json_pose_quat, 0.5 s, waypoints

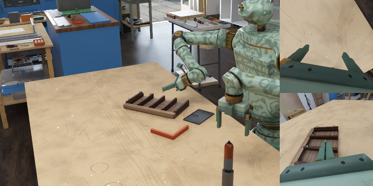R 501 -306 853, 74 -51 -44, -57 -82 2, 2. L 471 329 902, 0 0 -100, -50 86 0, 110. Base. Camera 1199 1435 1598, -28 -88 -38, -94 32 -6
{"right": {"position": [0.501, -0.306, 0.853], "rotation": [0.164, 0.812, -0.246, 0.503], "gripper": 0.002}, "left": {"position": [0.471, 0.329, 0.902], "rotation": [0.000, 0.261, -0.965, -0.001], "gripper": 0.110}, "base": [0.000, 0.000, 0.000]}

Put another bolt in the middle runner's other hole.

{"right": {"position": [0.502, -0.318, 0.829], "rotation": [0.159, 0.806, -0.255, 0.510], "gripper": 0.000}, "left": {"position": [0.471, 0.330, 0.902]}}
